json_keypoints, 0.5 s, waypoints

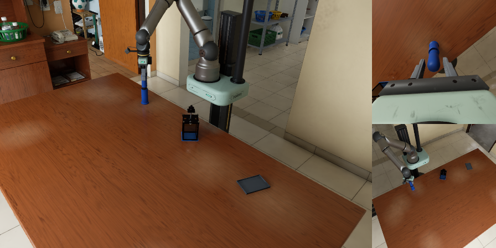R 370 -182 168, 0 0 -100, -66 -75 0, 46. Base. Camera 1305 1117 848, -60 -60 -53, -73 69 4
{"arm": {"points": [369.6, -182.2, 288.5, 391.3, -157.1, 168.6, 348.0, -206.6, 168.4]}, "base": [0.0, 0.0, 0.000]}

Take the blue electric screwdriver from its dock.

{"arm": {"points": [369.1, -180.8, 251.7, 391.1, -155.8, 131.9, 347.8, -205.4, 131.6]}}
